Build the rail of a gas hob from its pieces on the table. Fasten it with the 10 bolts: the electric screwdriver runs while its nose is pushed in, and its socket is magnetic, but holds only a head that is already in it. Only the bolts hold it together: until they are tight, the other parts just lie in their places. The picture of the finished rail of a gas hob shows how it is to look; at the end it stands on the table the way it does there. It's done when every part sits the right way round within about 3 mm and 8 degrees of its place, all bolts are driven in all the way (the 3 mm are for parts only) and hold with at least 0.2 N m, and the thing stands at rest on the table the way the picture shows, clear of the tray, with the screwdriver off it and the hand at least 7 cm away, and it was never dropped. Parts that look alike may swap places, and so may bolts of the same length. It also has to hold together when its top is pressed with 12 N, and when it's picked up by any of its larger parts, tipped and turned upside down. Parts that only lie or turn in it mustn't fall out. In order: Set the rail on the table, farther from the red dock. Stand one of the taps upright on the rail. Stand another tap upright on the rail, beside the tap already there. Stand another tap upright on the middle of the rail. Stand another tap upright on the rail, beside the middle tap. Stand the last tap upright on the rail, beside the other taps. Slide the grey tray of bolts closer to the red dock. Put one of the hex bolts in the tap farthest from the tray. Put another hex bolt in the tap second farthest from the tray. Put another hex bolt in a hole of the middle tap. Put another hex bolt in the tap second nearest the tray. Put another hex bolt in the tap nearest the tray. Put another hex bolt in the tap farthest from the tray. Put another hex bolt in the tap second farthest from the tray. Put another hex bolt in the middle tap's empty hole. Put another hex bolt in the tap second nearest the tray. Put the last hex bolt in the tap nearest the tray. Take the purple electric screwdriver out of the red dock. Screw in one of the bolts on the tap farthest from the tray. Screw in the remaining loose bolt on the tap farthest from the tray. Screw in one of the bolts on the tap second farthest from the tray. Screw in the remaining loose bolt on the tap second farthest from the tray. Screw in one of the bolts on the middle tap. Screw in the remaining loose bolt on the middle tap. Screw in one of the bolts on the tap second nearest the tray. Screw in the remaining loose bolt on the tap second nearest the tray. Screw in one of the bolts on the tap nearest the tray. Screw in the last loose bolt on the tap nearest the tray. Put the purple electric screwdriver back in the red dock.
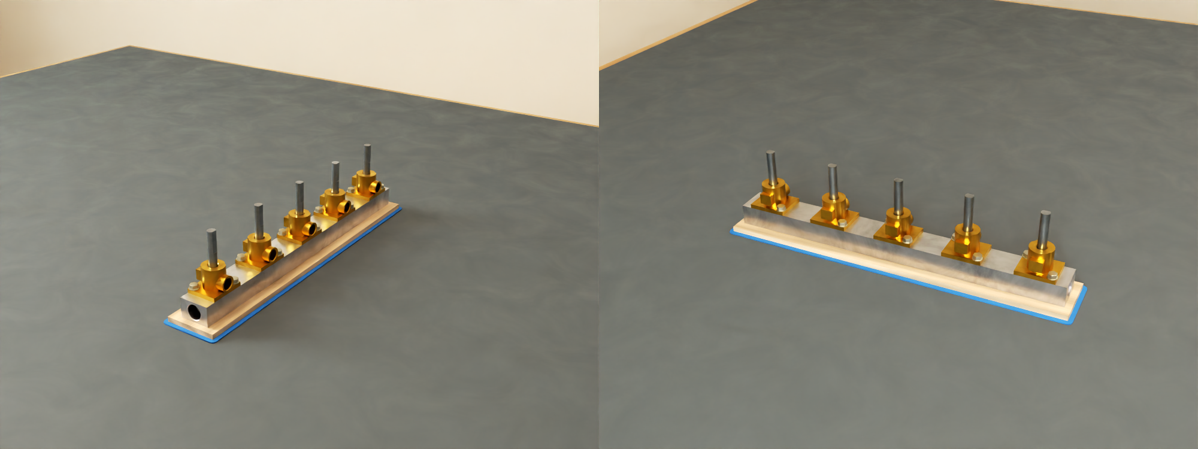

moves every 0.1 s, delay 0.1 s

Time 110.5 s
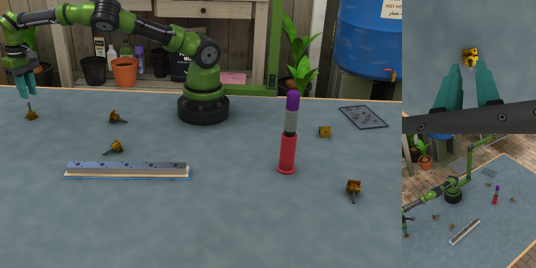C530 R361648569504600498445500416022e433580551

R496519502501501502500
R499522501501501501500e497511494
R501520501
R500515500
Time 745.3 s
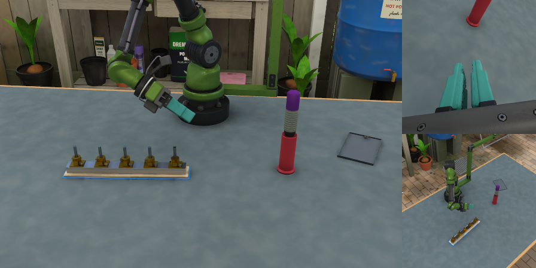C530 R494639512582554480514448415012e473544556

R544491512491472510500
R545492511490471510500
R546492510490470509500
R545493509490470508500
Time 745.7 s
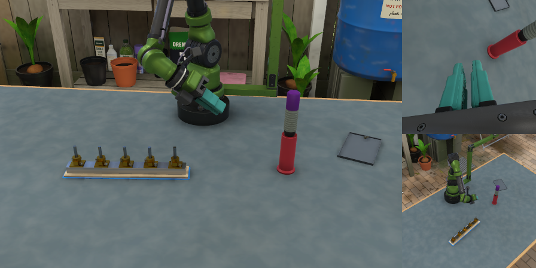C530 R513635517575566506555443439012e487539561

R545496508489470507500
R545498508488470506500
R546499507487469505500
R545499505486469504500
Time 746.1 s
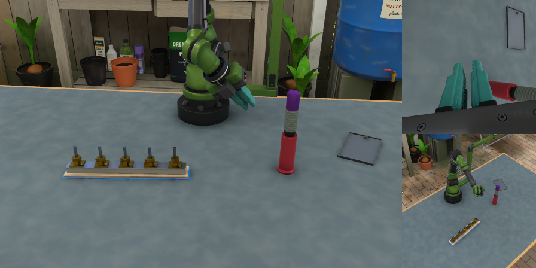C530 R533633521560576525580443480012e496538564

R545500505486469503500
R544500505486470502500
R543501504486470501500
R542503504486469500500
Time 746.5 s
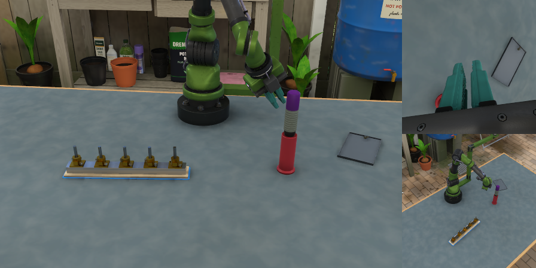C530 R552633523542585532580449530012e499538561

R543504504485468499500
R544506504485468499500
R545507503486468499500
R546509503486468499500
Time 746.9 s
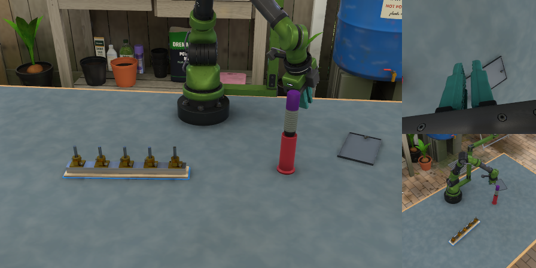C530 R571636525527592530554460574012e503541550

R545510502486468498500
R543512503486468498500
R542515505487467499500
R540519506487467500500
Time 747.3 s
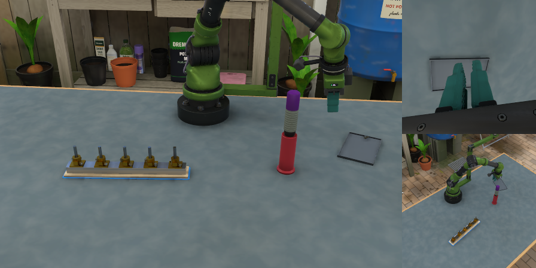C530 R590640526516596521511477597012e514548538

R538524506488467500500
R534527505489468500500
R530530505490471501500
R524530505492477501500
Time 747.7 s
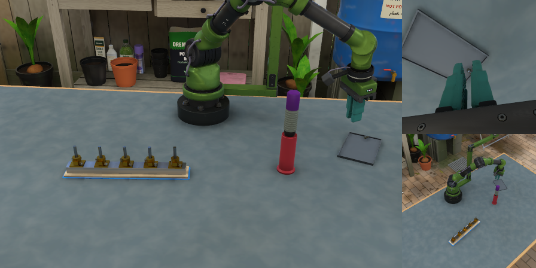C530 R607651529508599510463493593012e531558533

R518528505494483501500
R511522504496489500500
R507514503498495500500
R504507501
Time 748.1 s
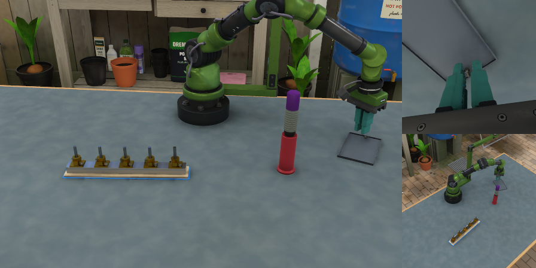C530 R614661531505600504443500582012e542567533

R501503500500500500500
hold
hold
hold
hold
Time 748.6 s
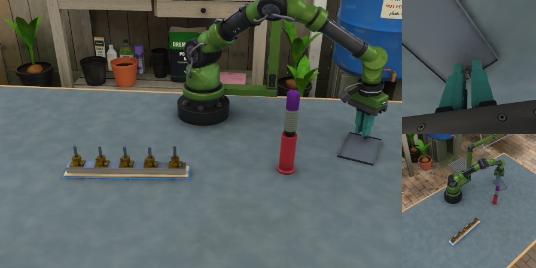C530 R614663531505600504443500582012e544568532

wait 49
R501501500
R501503499
R502507499
R502510499
R502510499
